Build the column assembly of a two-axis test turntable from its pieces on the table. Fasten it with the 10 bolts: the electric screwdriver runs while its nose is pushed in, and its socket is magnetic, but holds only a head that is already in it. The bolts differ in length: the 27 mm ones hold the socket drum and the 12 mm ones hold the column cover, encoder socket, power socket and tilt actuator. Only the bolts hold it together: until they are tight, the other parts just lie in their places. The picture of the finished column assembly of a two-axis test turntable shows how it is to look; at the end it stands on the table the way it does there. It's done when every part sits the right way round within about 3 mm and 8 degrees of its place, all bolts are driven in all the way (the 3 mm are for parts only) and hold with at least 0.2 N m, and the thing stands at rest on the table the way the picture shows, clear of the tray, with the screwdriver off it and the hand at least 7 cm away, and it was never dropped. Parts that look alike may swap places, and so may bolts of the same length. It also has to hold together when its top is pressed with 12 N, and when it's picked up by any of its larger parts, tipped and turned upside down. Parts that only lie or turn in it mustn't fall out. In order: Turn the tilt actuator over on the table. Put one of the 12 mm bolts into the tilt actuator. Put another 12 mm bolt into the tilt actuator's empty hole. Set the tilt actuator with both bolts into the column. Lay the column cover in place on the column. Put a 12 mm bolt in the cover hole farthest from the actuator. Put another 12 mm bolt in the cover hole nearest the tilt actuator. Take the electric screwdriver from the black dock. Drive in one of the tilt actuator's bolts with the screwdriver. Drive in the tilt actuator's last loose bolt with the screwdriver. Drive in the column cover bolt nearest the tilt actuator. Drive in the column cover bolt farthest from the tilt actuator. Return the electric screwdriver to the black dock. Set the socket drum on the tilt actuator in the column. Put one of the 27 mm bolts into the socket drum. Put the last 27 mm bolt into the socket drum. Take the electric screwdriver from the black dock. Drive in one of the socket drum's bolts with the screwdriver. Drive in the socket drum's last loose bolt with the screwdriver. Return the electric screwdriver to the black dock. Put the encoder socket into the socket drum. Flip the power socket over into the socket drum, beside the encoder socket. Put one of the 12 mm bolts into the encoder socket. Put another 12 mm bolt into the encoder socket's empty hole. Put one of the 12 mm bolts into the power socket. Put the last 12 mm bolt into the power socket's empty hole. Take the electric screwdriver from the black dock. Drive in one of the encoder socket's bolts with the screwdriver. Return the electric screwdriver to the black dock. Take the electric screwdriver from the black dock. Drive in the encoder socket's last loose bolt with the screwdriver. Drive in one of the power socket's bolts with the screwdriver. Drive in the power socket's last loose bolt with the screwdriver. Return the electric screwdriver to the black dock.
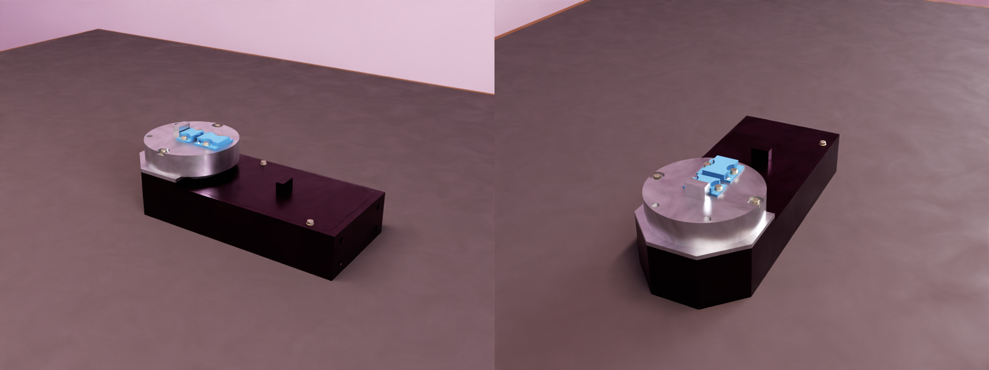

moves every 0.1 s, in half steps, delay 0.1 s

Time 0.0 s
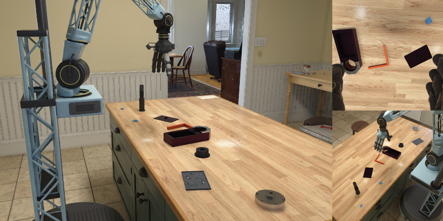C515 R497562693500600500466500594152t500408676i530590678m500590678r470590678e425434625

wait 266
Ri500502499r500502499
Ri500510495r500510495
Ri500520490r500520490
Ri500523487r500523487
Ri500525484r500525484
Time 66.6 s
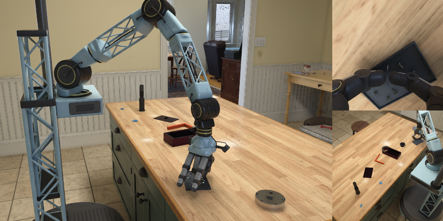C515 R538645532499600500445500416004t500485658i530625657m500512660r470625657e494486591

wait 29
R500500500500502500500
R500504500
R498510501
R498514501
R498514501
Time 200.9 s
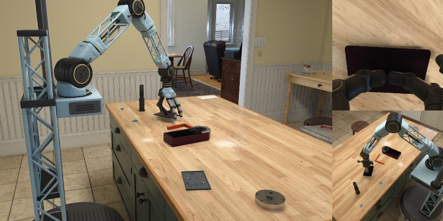C515 R502638742500600500576500435000t500486658i530594676m500509660r470594676e453476693

R513466445499530503500
R515466441499532503500
R514468439500534500500
R512468439499534498500
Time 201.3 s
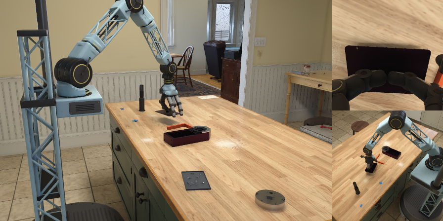C515 R504631732499600500561500421000t500486658i530594676m500509660r470594676e452469687

R512472439498534501500
R512478436498534501500
R513486433498536501500
R511490434500536500500
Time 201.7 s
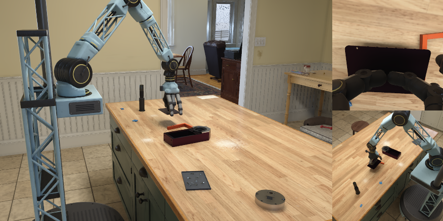C515 R507626719500600500539500408000t500486658i530594676m500509660r470594676e449463681

R513492433500536500500
R516492434498536501500
R514494435498538501500
R515496437498538501500
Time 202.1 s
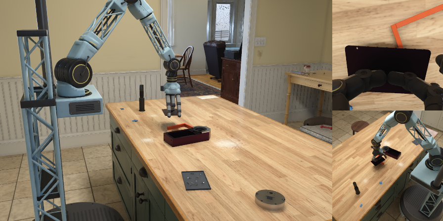C515 R510624705500600500513500401000t500486658i530594676m500509660r470594676e449460677

R514494435499536498500
R514494435499536498500
R512494432500538500500
R512496432498538501500
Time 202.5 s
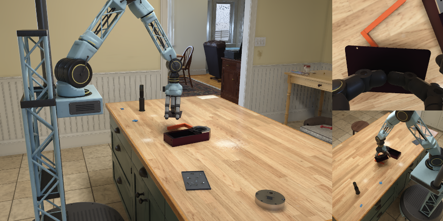C515 R513623691500600500485500401000t500486658i530594676m500509660r470594676e450458673

R512498432498536501500
R512498436500536500500
R514498435500536500500t500509494
R514500431498538501500
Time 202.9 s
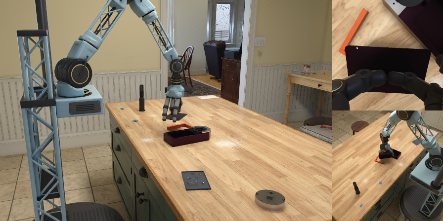C515 R515622677500600500459500409000t500486658i530594676m500509660r470594676e452457669

R513504433498538501500
R513508433499536498500
R515514432499536498500
R513520433500536500500e531510478
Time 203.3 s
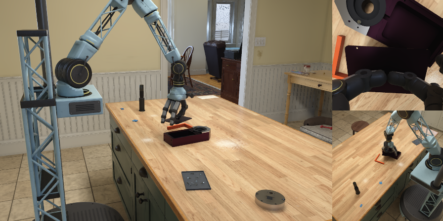C515 R518623663500600500435500424000t500486658i530594676m500509660r470594676e455457666

R512522436500536500500
R512520439500534500500
R508518448500530500500
R508518460500524500500
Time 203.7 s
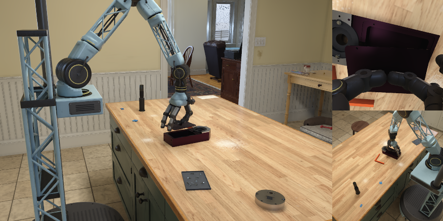C515 R521628649500600500418500443000t500486658i530594676m500509660r470594676e462460661

R505514474500514500500
R502510485499508498500
hold
hold
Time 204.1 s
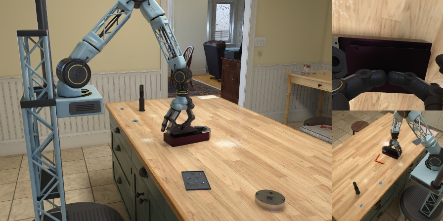C515 R522631643500600501411500454000t500486658i530594676m500509660r470594676e466462659

hold
hold
Rm500487493
hold
R500500500501500502500
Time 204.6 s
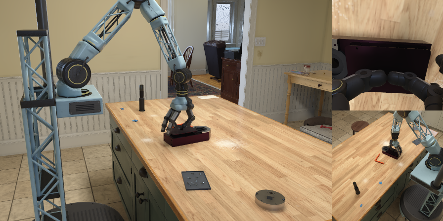C515 R522631643500600500411500454000t500486658i530594676m500509661r470594676e466462660

hold
hold
hold
hold
hold
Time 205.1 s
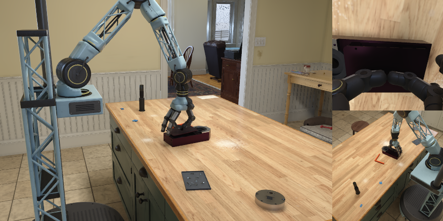C515 R522631643499600501411500454000t500486658i530594676m500509661r470594676e466462659

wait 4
R501502497
R501506497
R500512496
R500516496
R501516494
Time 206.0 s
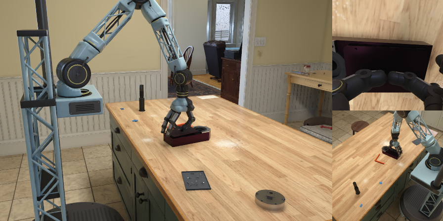C515 R522633642499600501411500454000t500486658i530594676m500509661r470594676e467463659

R502512496
R499506498m500487492
R498504501
hold
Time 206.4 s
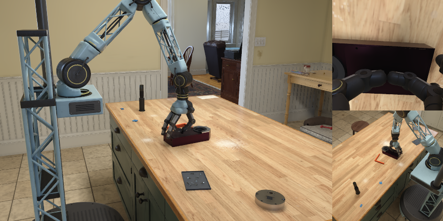C515 R522635641500600501411500454000t500486658i530594676m500509661r470594676e469465659

R499506503
hold
R500506504
R503504505
R503504505
R503502505
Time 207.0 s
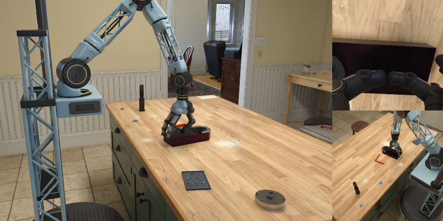C515 R522636642499600501411500454000t500486658i530594676m500510660r470594676e470465659

hold
hold
R502504503t500508495
hold
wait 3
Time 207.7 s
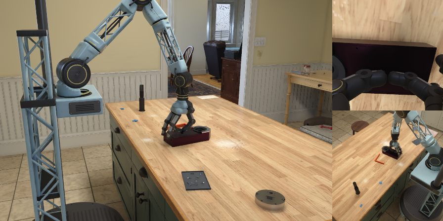C515 R523636642499600501411500455000t500487658i530594676m500510660r470594676e470465659

hold
hold
R502502503
R501502502
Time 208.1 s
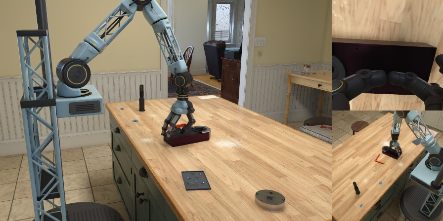C515 R523636642499600501411500455000t500487658i530594676m500510660r470594676e470465659

R500500504
R501500506
R503500508
hold
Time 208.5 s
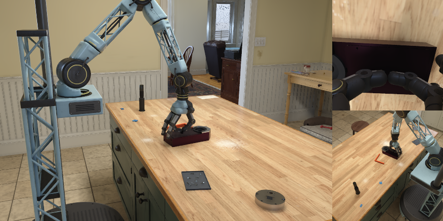C515 R522636642499600501411500455000t500487658i530594676m500510661r470594676e469465659

R503500505m500485492
R502502503500500500500
Rt500507495
hold
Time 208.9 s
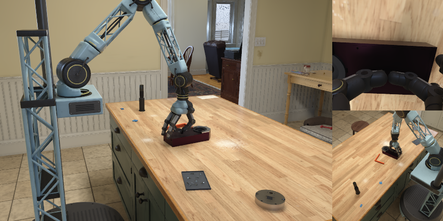C515 R523636642499600500411500455000t500487658i530594676m500511661r470594676e470465659

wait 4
Rt500506496m500487493
Rt500503498m500494497
Rt500499500m500500501
Rm500501500
Rt500498500m500501500
hold
R500502500t500497500m500502500
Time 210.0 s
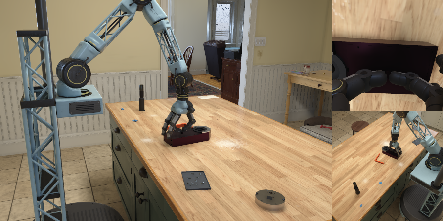C515 R523636643499600501411500455003t500486658i530594676m500512661r470594676e470465660

Rt500494500i500507497m500507499r500507497
Rt500492500i500518490m500510499r500518490
Rt500494500i500520489m500507499r500520489
Ri500518488m500503500r500519488
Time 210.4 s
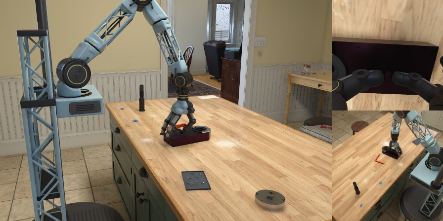C515 R523636643499600500411500455015t500480658i530605671m500519660r470605671e470466660

Ri500514489m500499500r500514489
Ri500510492r500509492
R498494501i500507494r500506495
R497486499r500504497
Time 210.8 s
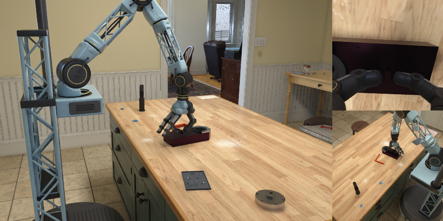C515 R523636643499600500411500455018t500478658i530623659m500520660r470621659e470466660

R499476498i500501499
R500470500
R501472502
R500478500
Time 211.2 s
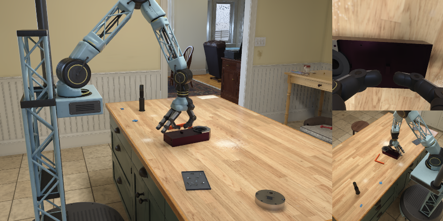C515 R523631643500600501411500455018t500478658i530625657m500520660r470625657e466463660

R500488500
hold
R500500500
hold
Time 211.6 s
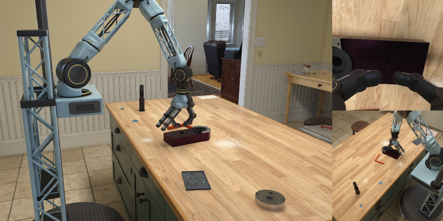C515 R522629643499600501411500455018t500478658i530625657m500520660r470625657e464461660

hold
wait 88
R500496496
R501490490500498500500
R500488477500492500500t500504500m500496500
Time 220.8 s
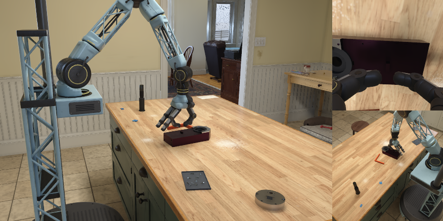C515 R523628642499600500411500455018t500478658i530625657m500520660r470625657e464461660

R501490460500488500500t500505500m500495500
R500498439500482500500m500495500
R502504419500476500500t500504500m500496500
R502510407500472500500t500500499m500498499
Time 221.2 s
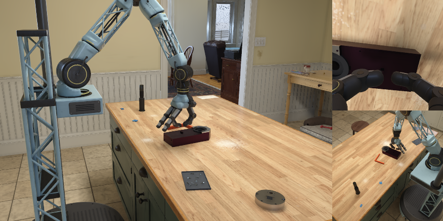C515 R523627634499600500415500447010t500482658i530625657m500515660r470625657e465459654

R502514405500470500500t500504498i500495504m500492496r500497502
R501516403500470500500t500507496i500493506m500487493r500493506
R500516401500470500500t500508496i500493506m500487493r500492507e527506415
R501514398500470500500t500506498i500492506m500493497r500492506
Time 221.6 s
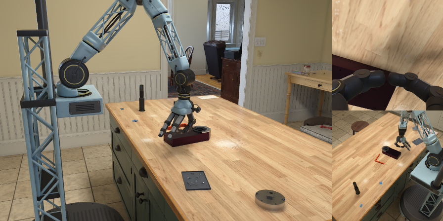C515 R523629615499600500429500430000t500485656i530621660m500508657r470621660e471460639

R501514398500470500500t500498502i500506495m500507504r500505495
R502514400499470498500r500508493
R502514400499470498500t500498502
R501514398500470500500
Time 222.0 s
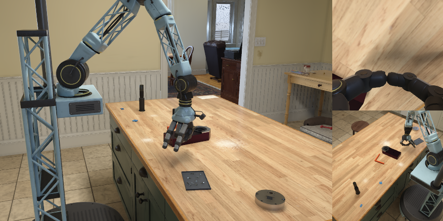C515 R523633593499600500446500416000t500486657i530622660m500510658r470621660e476462621

R502514400500470500500
R502516400500470500500
R503514402499470498500
R501516403500470500500
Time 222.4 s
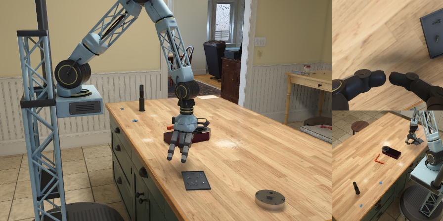C515 R524636572499600500467500406004t500485658i530625657m500512660r470625657e479465604

R501518403500470500500
R501520403500472500500e497524415
R502520407499472498500
R501518417499474498500
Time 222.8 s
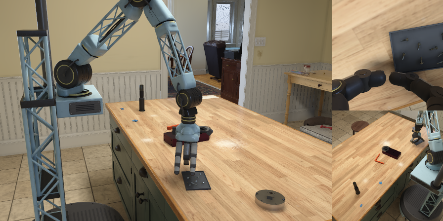C515 R524640552499600500489500401004t500485658i530625657m500512660r470625657e479470587

R500518432499478498500
R501518452500486500500
R501516471500492500500
R502510487
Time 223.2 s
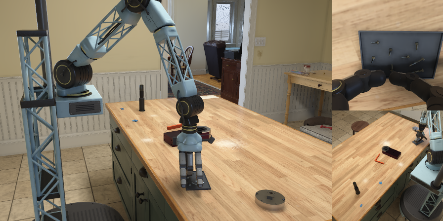C515 R524644537499600500505500400004t500485658i530625657m500512660r470625657e479475574

hold
hold
hold
R500500500
hold
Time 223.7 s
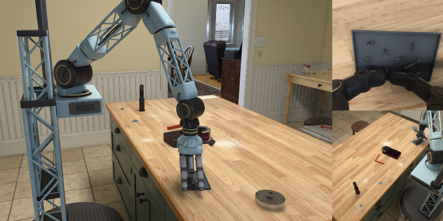C515 R525645535499600500506500400004t500485658i530625657m500512660r470625657e479476573

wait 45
R500504500500498500500
R500508500
R501510502500498500500
R501512502
R499512503500498500500
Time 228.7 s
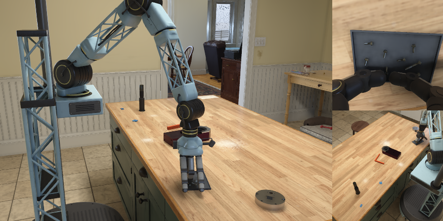C515 R525646535499600500507500400004t500485658i530625657m500512660r470625657e480477572

R498512501
hold
hold
hold
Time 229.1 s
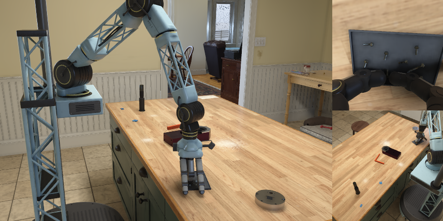C515 R525649535499600500508500400004t500485658i530625657m500512660r470625657e481479572

hold
hold
hold
hold
hold
hold
hold
R500498500
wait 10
R498498501
hold
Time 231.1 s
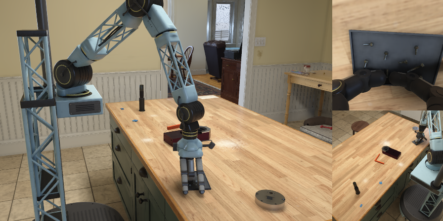C515 R525648535499600500508500400004t500485658i530625657m500512660r470625657e481479572

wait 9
Rt500503500m500498501
Rt500505500m500496501
Rt500505500m500495500
Rt500500499m500499499
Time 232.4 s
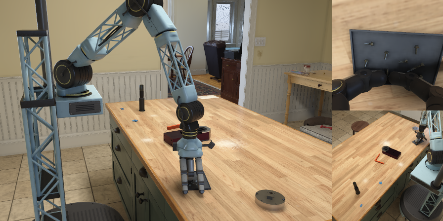C515 R524648535499600500508500400001t500487658i530625657m500511660r470625657e481478572

Rt500501499i500497502m500498498r500496503
Ri500495504r500494505
Rt500502499i500494505m500497499r500493506
Ri500494505r500494505
